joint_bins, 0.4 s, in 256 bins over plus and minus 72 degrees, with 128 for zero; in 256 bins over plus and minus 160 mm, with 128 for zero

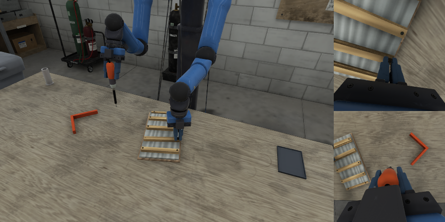R joints -11 17 116 -1 -111 -1, 557 -131 238, 36 4 -93, 18 -98 2, 39. L joints 0 27 66 0 -92 30, 598 214 40, 0 0 -100, -50 86 0, 9. Torso joints 687. Base. Camera 1246 461 665, -74 -34 -58, -42 91 1

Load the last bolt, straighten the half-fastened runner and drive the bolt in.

128 128 128 128 128 128 3 128 128 128 128 128 51 26 128 128 128 128
